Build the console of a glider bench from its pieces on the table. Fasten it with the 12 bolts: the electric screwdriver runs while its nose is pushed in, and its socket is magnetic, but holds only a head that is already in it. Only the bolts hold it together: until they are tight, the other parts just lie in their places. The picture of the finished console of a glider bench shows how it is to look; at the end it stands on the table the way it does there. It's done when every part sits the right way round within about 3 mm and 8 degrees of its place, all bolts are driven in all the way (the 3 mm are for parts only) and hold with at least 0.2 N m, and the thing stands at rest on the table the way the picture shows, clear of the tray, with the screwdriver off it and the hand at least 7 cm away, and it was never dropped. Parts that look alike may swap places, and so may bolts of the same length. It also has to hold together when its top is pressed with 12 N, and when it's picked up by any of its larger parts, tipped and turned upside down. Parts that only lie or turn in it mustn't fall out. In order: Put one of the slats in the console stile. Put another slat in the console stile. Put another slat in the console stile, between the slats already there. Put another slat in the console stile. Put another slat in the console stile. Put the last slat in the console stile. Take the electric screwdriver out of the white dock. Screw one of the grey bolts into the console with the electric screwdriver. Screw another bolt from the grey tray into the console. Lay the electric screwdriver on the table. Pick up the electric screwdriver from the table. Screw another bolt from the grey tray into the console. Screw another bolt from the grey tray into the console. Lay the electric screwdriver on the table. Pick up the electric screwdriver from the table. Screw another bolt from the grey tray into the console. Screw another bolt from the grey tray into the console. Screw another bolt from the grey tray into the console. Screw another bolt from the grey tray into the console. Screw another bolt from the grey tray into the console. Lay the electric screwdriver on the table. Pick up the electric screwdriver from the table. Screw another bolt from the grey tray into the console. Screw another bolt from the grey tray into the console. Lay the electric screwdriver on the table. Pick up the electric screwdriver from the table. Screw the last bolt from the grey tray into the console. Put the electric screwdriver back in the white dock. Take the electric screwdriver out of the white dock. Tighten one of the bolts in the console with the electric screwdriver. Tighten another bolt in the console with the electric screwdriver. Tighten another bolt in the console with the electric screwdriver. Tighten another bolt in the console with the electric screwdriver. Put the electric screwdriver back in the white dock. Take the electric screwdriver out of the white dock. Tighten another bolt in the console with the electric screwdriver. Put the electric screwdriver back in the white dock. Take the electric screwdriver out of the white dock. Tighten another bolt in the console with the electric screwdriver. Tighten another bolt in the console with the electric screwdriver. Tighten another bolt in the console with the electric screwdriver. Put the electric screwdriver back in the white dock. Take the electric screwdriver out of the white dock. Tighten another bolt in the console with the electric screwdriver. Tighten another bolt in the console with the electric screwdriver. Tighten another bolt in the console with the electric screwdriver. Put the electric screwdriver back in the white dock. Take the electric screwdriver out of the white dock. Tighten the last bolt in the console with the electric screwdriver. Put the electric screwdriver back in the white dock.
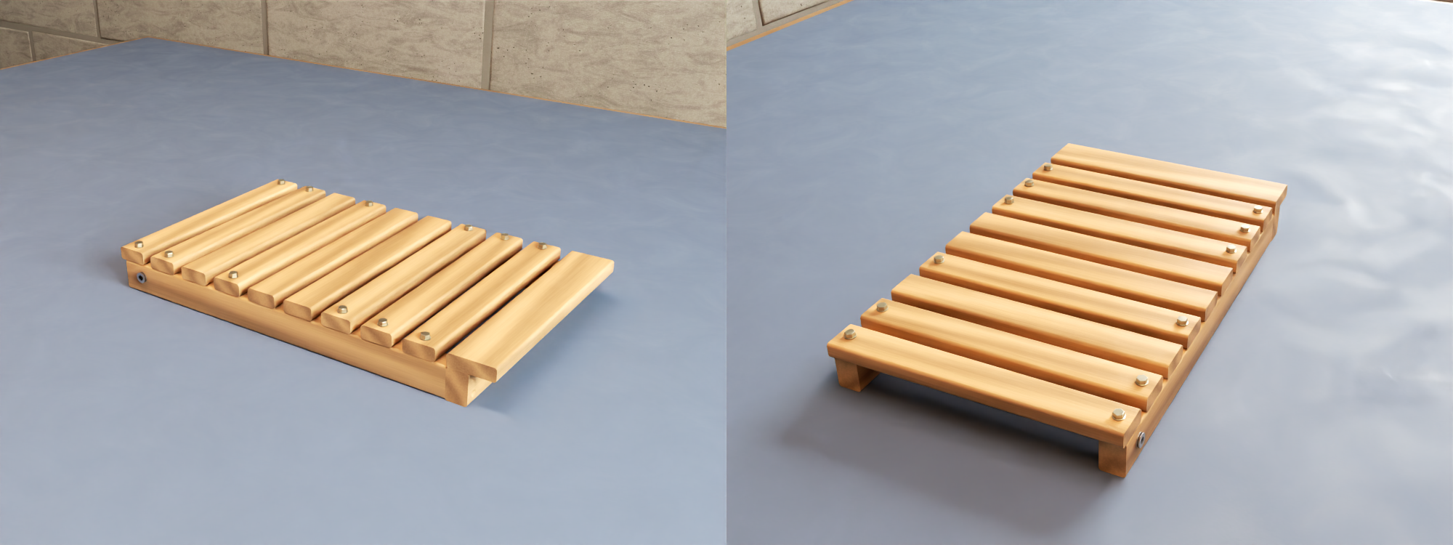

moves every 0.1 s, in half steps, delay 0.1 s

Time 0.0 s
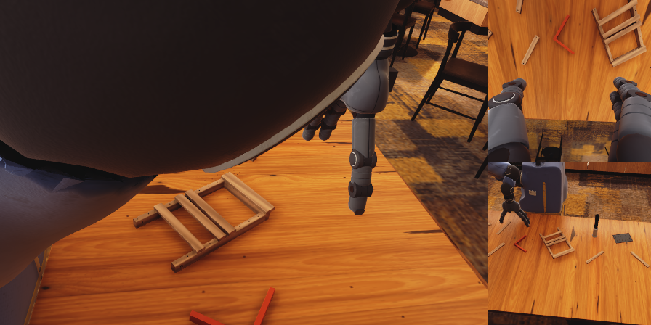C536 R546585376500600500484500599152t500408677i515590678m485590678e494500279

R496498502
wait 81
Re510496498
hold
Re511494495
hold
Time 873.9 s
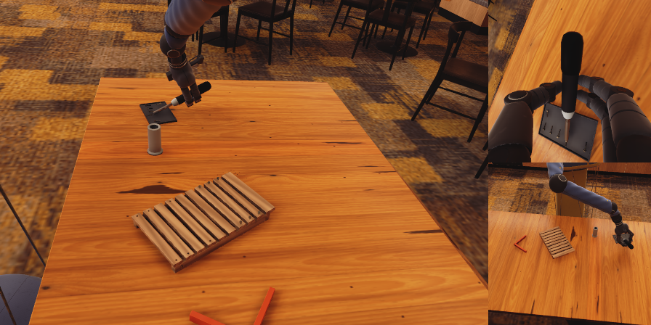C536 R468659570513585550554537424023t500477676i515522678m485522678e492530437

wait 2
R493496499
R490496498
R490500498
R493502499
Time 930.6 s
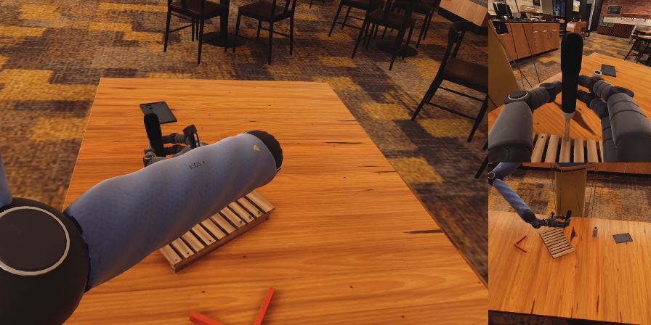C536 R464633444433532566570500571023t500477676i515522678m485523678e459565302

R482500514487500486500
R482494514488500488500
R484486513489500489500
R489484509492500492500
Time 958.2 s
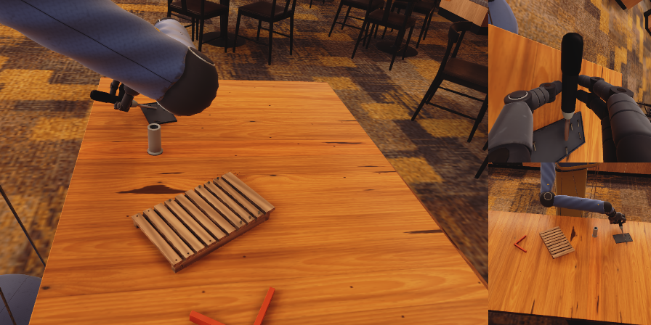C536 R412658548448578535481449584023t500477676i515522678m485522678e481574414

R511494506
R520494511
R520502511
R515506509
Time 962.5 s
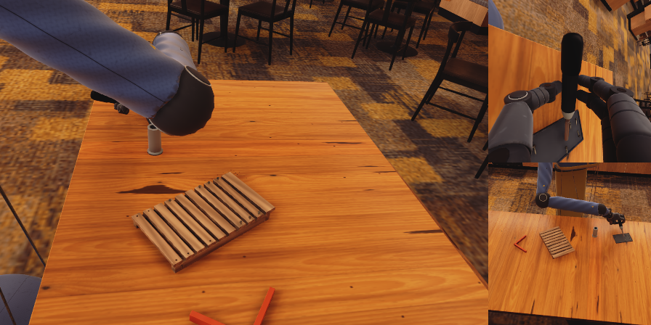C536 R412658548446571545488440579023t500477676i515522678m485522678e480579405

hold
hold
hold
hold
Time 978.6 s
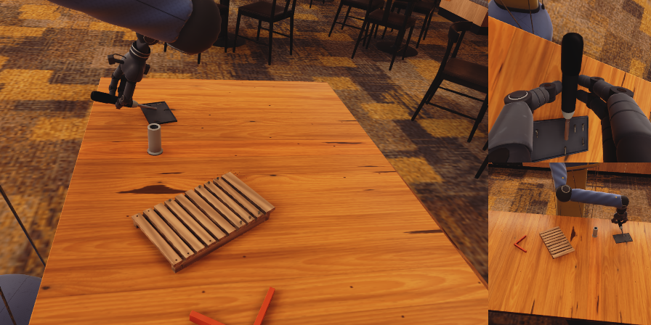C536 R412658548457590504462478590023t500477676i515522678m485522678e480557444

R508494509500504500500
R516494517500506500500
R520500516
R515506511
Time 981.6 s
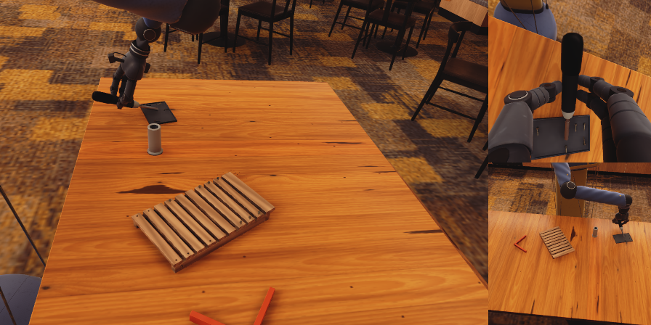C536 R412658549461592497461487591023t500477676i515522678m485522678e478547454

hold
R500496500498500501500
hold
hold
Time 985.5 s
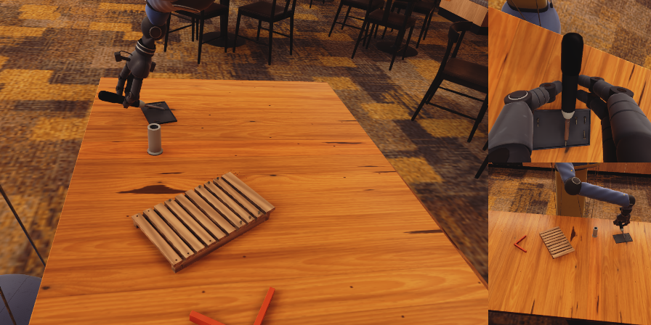C536 R417659551462592495460489591023t500477676i515522678m485522678e478541458

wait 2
R501496502
R501498502
R499502503
R498502501
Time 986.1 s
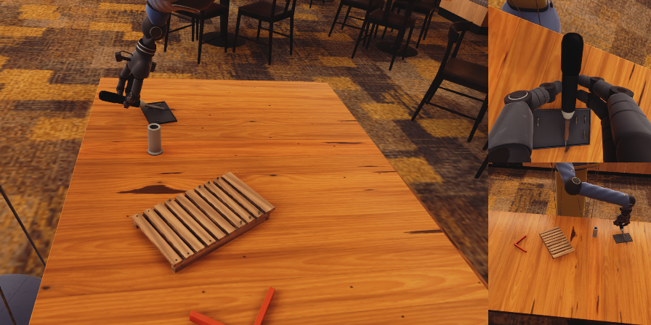C536 R418659551462592495460489591023t500477676i515522678m485522678e478541458

R501498502i500483494
hold
hold
hold
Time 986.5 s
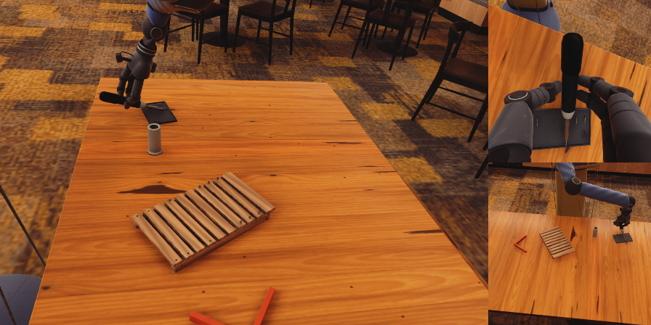C536 R418660552462592495460489591023t500477676i515522678m485522678e478541459

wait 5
R501496502
hold
hold
hold
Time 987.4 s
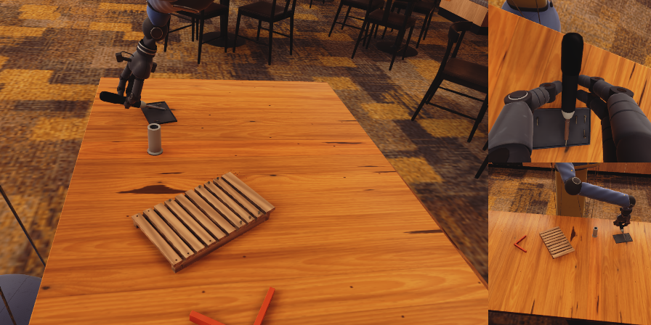C536 R418660552462592495460489591023t500477676i515522678m485522678e478541459

hold
hold
hold
R495496498
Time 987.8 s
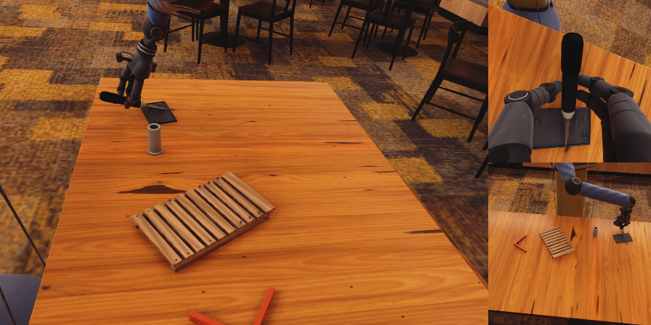C536 R418660552462592495460489591023t500477676i515522678m485522678e478541459

R489494494
R479492492495498498500
R469490489490496496500
R469490494487494495500e475476548
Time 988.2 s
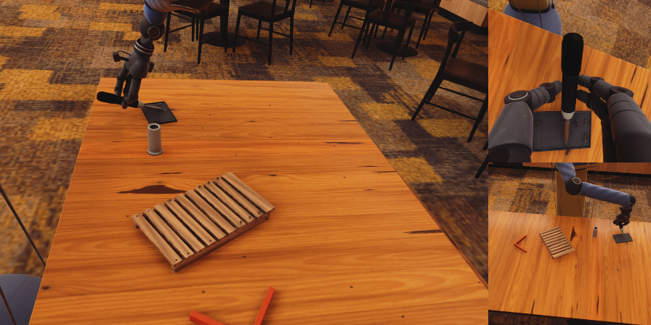C536 R416659550463593492459491591023t500477676i515522678m485522678e477541459

R478490494486494493500m500482493e473466553
R488490498491496495500
hold
hold
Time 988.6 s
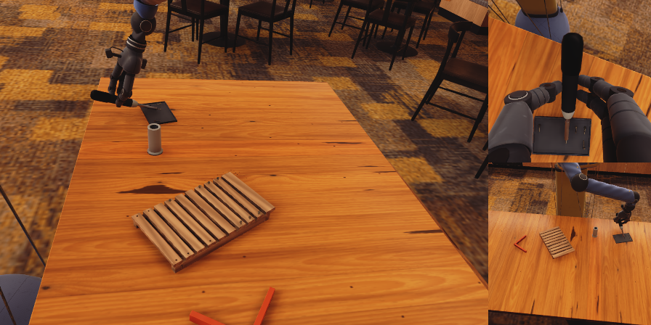C536 R412658549467593484456499590023t500477676i515522678m485522678e473536468

hold
hold
R498496501499500498500
hold
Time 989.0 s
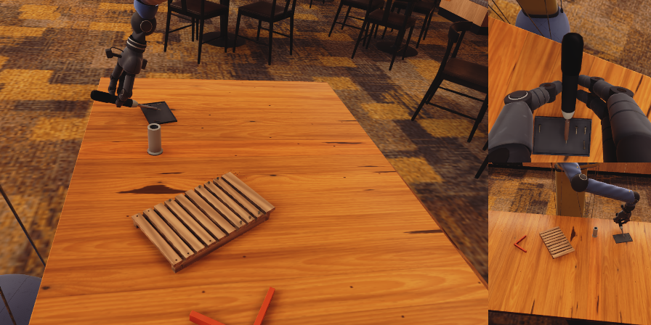C536 R412658549467593484456499590023t500477676i515522678m485522678e473536468

hold
hold
hold
hold
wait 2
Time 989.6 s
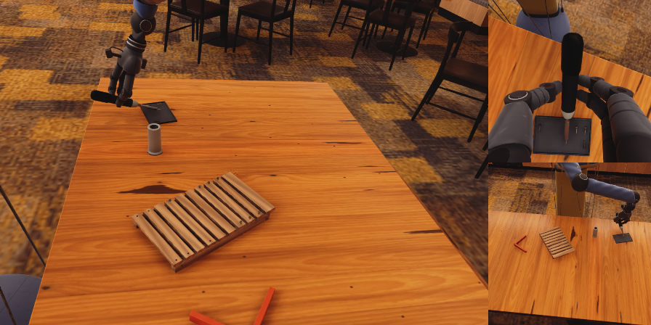C536 R412658549467593484456500590023t500477676i515522678m485522678e472536468

hold
hold
hold
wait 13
R497478499e504474505
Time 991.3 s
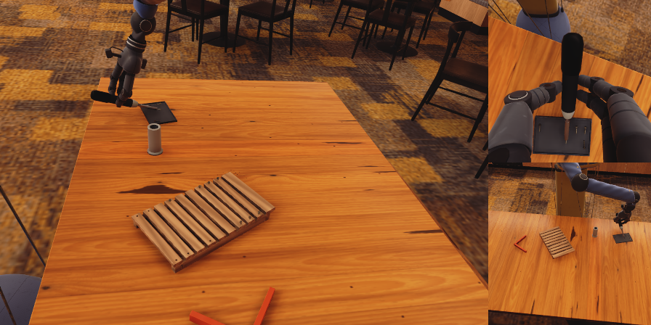C536 R412658549467593484456500590023t500477676i515522678m485522678e472536468

R499456498e510444509
R504428494e521432498
R508408483
R519410464500502496500
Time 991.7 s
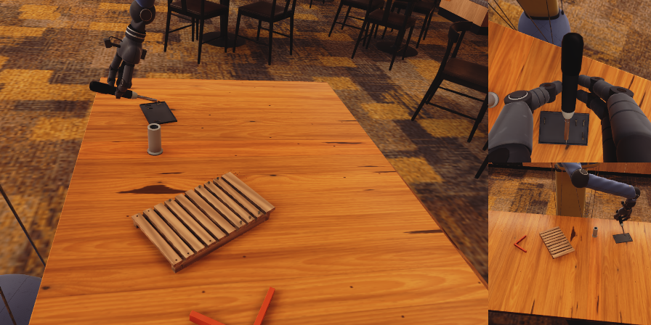C536 R413644547468593484456500590023t500477676i515522678m485522678e477523467

R529424446501504493500e545436448
R539458429503506492500e547428443
R547488417502506490500
R550506409502506490500e547482421
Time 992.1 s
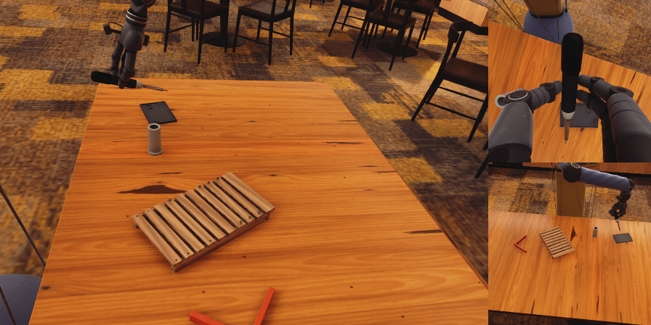C536 R422635533474596488459500591023t500477676i515522678m485522678e488510453

R552510408502506490500
R553510410502506490500
R551510411502508488500e536492415
R549512410502508488500
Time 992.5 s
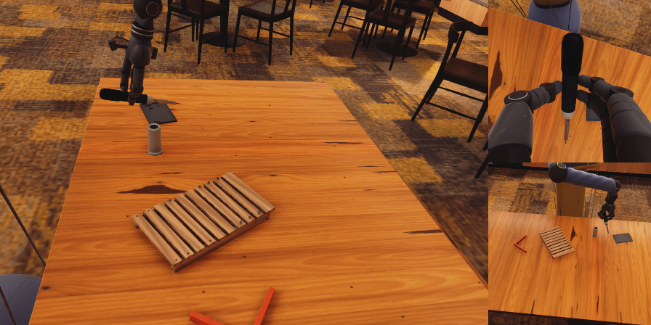C536 R434638512481598492465501594023t500477676i515522678m485522678e497509434

R549508412502506488500e530510402
R550510409502506488500
R551510411504506490500i500482493
R549514410504506490500e520498400
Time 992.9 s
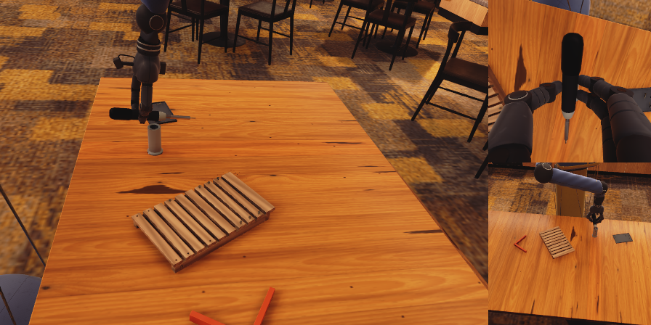C536 R446641492488599495469501595023t500477676i515522678m485522678e503510412

R549512412503506488500
R543528423502506490500
R534552436503506492500e504528429
R524574455501504493500
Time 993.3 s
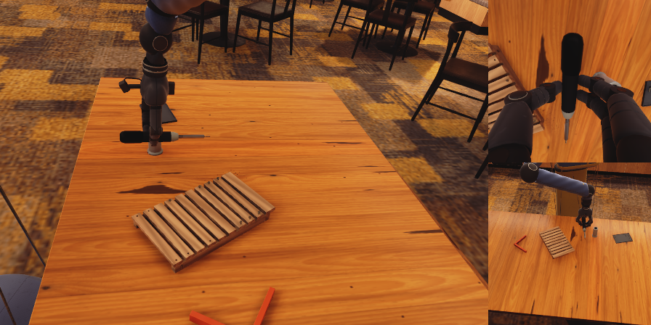C536 R456649475495600499474500597023t500477676i515522678m485522678e505513393

R515584474e494554476
R505576487501500497500
R499558494e496540495
R497538499
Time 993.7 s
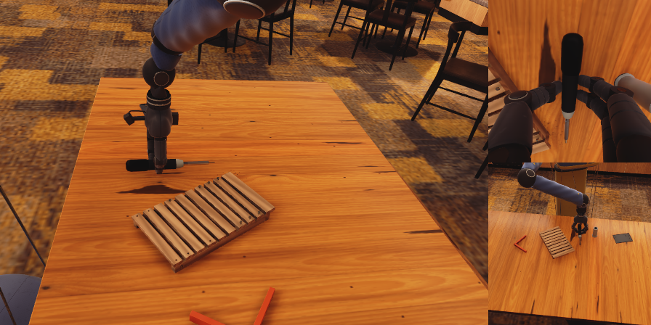C536 R459667471497600499475500597023t500477676i515522678m485522678e504523391

R497526499t500519493i500485495m500485495
R498512501t500508497i500494498m500494498
Rt500499500i500501500m500501500
Rt500498500i500502500m500502500
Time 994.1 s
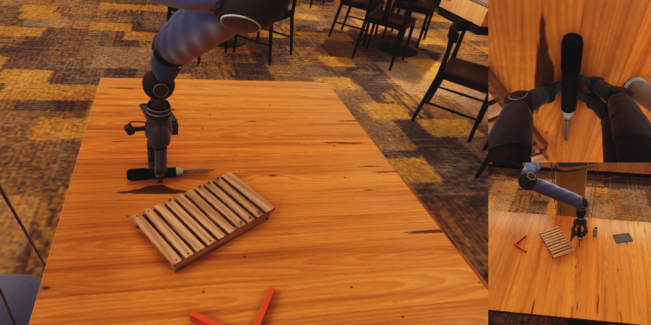C536 R458670471497600499475500597025t500476676i515523678m485523678e504526391

Rt500497500i500503500m500503500
R498498501t500497500i500504500m500504500
Rt500496500i500504500m500504500
hold
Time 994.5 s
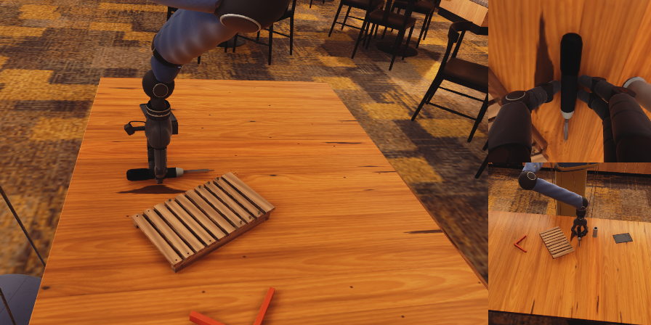C536 R458670471497600499475500597032t500472677i515526678m485526678e504526391

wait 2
Rt500498500i500503500m500503500
Rt500495500i500505500m500505500
R498496501i500505500m500505500
Rt500497500
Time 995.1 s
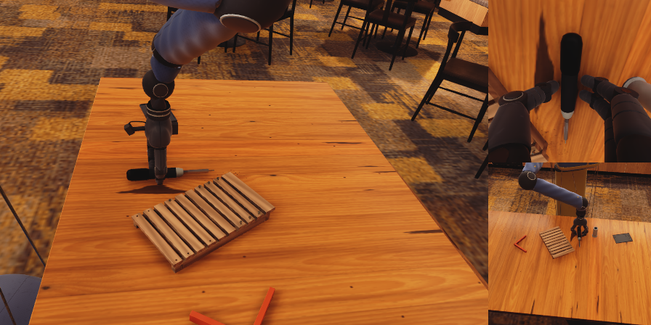C536 R458670471497600499475500597042t500467677i515531678m485531678e504526391

hold
hold
hold
hold
hold
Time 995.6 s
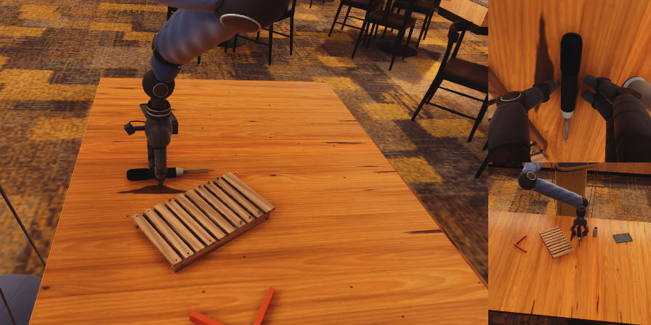C536 R459670471497600499475500597046t500465677i515533678m485533678e504526391

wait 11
R500500500
R500502500
R502504499
R502504499
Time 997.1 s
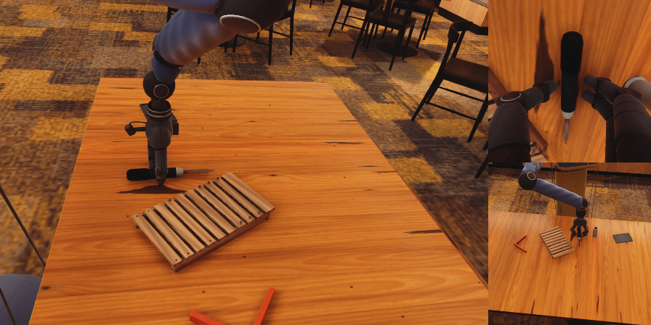C536 R459671471497600499475500597046t500465677i515533678m485533678e504526391

hold
hold
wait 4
Rt500505500i500495500m500495500
hold
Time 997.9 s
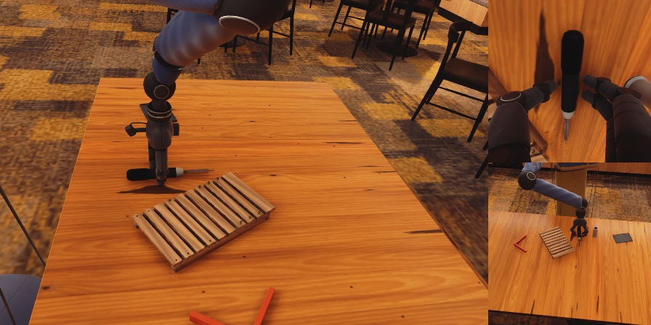C536 R459671471497600500475500597045t500466677i515533678m485534678e504527390

R497500499t500505500i500495500
R497500499t500505500i500495500m500495500
Rt500505500i500495500m500495500
Rt500506500i500495500m500495500
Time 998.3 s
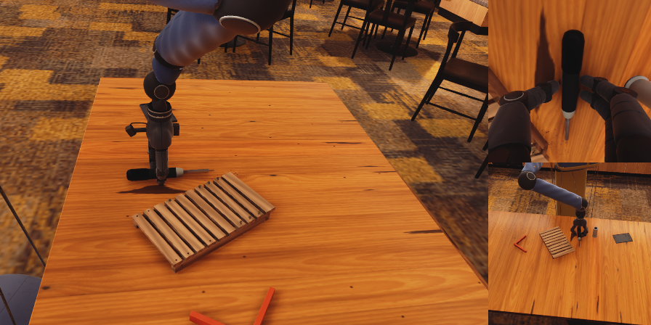C536 R459671470498600500475500597036t500470677i515527678m485530678e504527390

Rt500506500i500495500m500495500
R498498501t500506500i500499500m500495500
Rt500506500m500495500
Rt500501500m500495500
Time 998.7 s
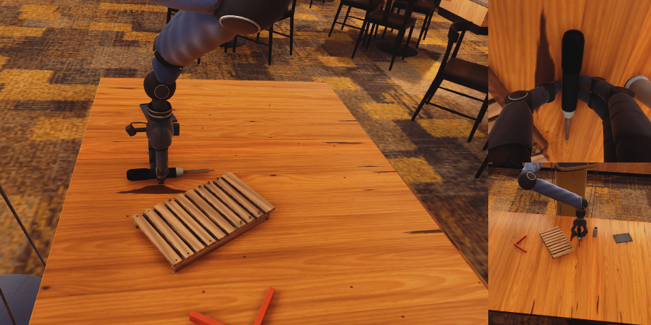C536 R459671470498600499475500597027t500476677i515525678m485525678e504526390

R496498502501500502500t500507497i500494498m500495498
Rt500516494i500487496m500489496
Rt500524490i500481494m500483494
Rt500524490i500481494m500483494
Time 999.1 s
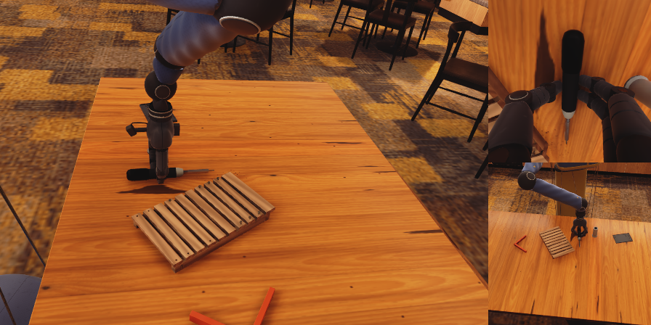C536 R459671470497600500475500597024t500478677i515523678m485524678e504527390

Rm500482494
Ri500481493
R496496502
R496490502
R498484501e502486499
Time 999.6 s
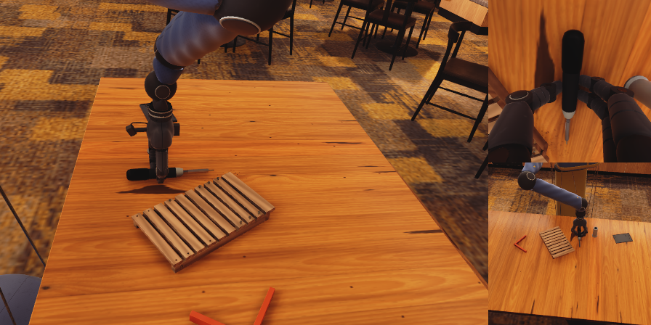C536 R459671471497600500475500597023t500478677i515523678m485523678e504526390

R498474501
R498464501
R498462501
R497464499
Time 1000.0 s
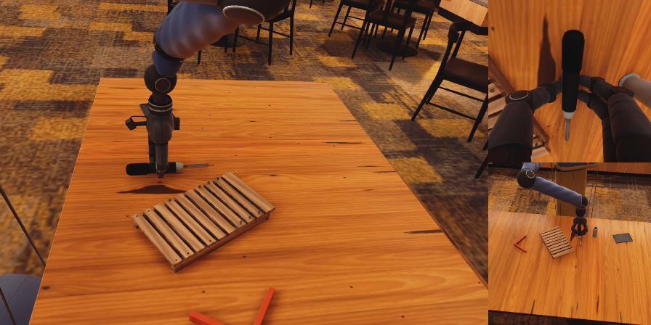C536 R459665471497600500475499597023t500478677i515523678m485523678e504523390

R498468501
R498474501
R498484501
R498492501
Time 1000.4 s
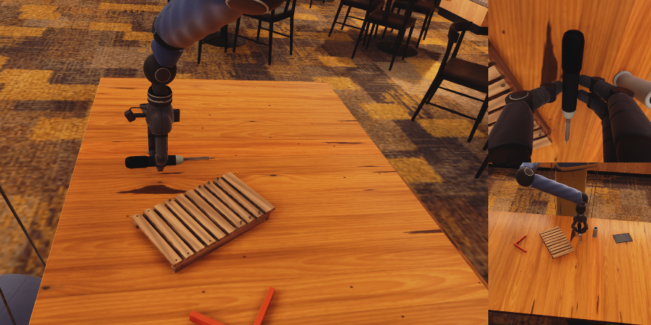C536 R459660470497600500475499597023t500478677i515523678m485523678e505519388

hold
hold
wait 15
R498492501
R498476501
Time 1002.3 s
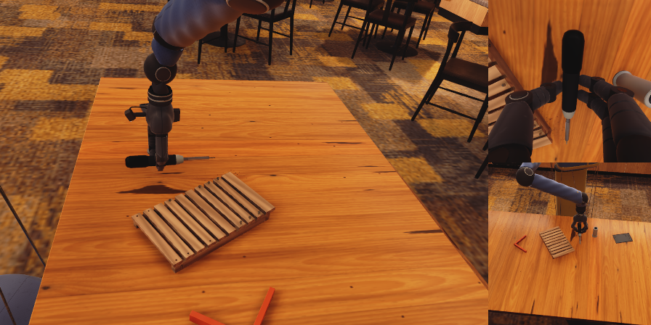C536 R459660470497600500475499597023t500478677i515523678m485523678e505519388

R497454499e504470490
R503428492503504503500
R508412483508508508500e503448425
R513420475509510511500
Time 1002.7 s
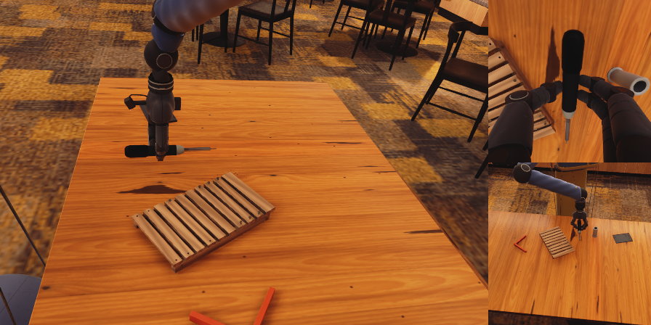C536 R460649469495600502477497597023t500478677i515523678m485523678e506513384

R514440472513512514500
R514460472513514516500
R516470471512514517500
R516478471512512517500
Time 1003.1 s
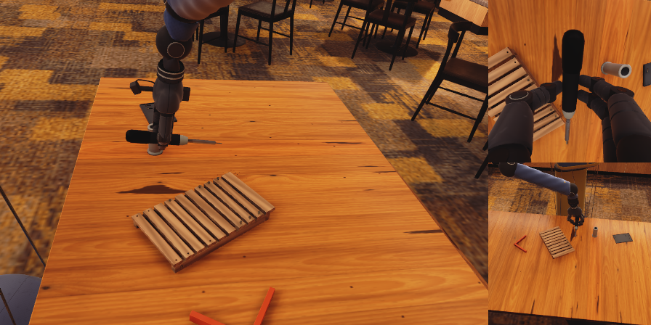C536 R464636463484598513488485598023t500478677i515523678m485523678e504507358

R518480471511512515500m500482493e478498407
R518478471511512515500
R516478471512512517500
R515480470512512517500
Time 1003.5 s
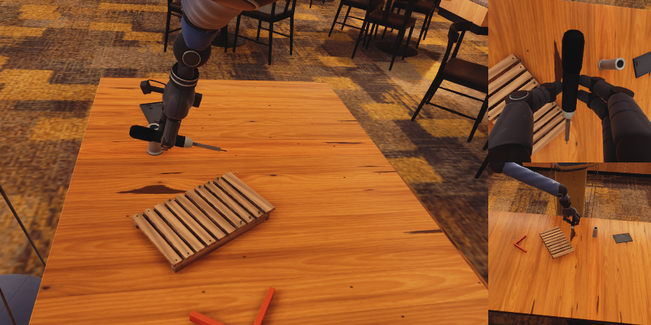C536 R468633456474594523500476597023t500478677i515523678m485523678e498507339

R516480471510514518500
R516478471510512518500
R516476471510512518500
R518478471510512518500
